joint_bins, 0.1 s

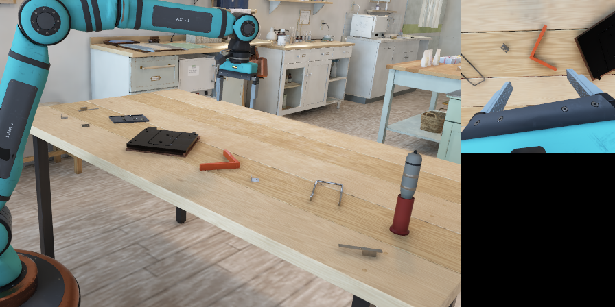R joints 24 14 81 0 85 -36, 736 -300 979, 0 1 -100, -20 98 1, 110. Base. Camera -365 -1248 1297, 72 62 -32, 67 -74 7

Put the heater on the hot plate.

133 132 126 128 126 121 255 128 128 128
